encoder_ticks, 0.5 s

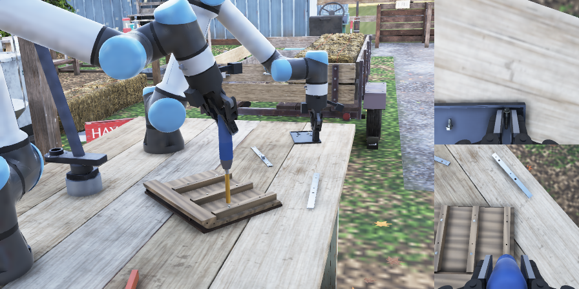R joints 18 -6 120 135 76 -33, 469 -85 243, 25 33 -91, 81 -59 1, 32. L joints -32 23 114 137 90 165, 586 587 28, 0 -1 -100, 29 -96 1, 8. Camera 804 -1100 524, -32 90 -30, 95 32 -5
2253,1984,3410,3582,2915,1667,32,1685,2312,3340,3601,3070,3926,8

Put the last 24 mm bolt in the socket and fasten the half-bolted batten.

2254,1977,3397,3562,2915,1668,22,1683,2270,3339,3560,3071,3924,11
